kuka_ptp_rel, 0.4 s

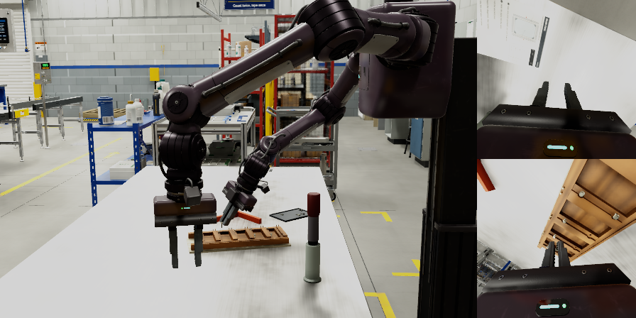R joints 26 42 -61 87 -22 -46 36, 529 -203 833, 50 -2 -87, -64 67 -38, 6. L joints 99 54 -133 66 -58 18 -150, 520 483 976, 0 0 -100, 97 26 0, 31. Torso joints 877. Base. Camera 342 1362 1336, 9 -98 -19, -100 -9 -1

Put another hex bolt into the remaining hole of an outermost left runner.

R: PTP_REL {A1 0.28, A2 -10.61, A3 8.52, A4 -11.17, A5 -4.04, A6 6.05, A7 9.85}
R: GRIP(0.2)
L: PTP_REL {A1 0.09, A2 0.10, A3 0.01, A4 0.19, A5 -0.03, A6 -0.11, A7 0.04}
